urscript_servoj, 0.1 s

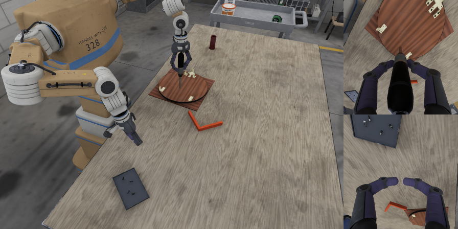R joints 105 50 -112 102 -67 3 -12, 430 -330 121, 15 10 -98, -89 45 -9, 8, tips 0 -13 130, 0 12 130. L joints 115 5 -116 77 -71 26 26, 459 123 194, 4 -2 -100, 71 70 2, 24, tips 0 20 146, 0 -20 146. Torso joints 475. Base. Camera 761 -779 824, -25 65 -71, 93 37 1
servoj([1.8359, 0.8804, -1.9539, 1.7880, -1.1724, 0.0444, -0.2072]) # right
rq_move(238) # right
set_thumb([0.000, -0.013, 0.130]) # right
set_index([0.000, 0.012, 0.130]) # right
servoj([2.0075, 0.0870, -2.0180, 1.3389, -1.2307, 0.4534, 0.4542]) # left
rq_move(207) # left
set_thumb([0.000, 0.020, 0.146]) # left
set_index([0.000, -0.020, 0.146]) # left
set_torso([0.475])
set_base([0.000, 0.000, 0.0000])

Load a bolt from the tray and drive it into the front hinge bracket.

servoj([1.8366, 0.8761, -1.9533, 1.7885, -1.1747, 0.0445, -0.2026]) # right
set_index([0.000, 0.012, 0.131]) # right
servoj([2.0091, 0.0924, -2.0172, 1.3431, -1.2308, 0.4530, 0.4528]) # left
rq_move(237) # left
set_thumb([0.000, -0.004, 0.135]) # left
set_index([0.000, 0.015, 0.128]) # left
set_base([0.000, -0.051, -0.0013])
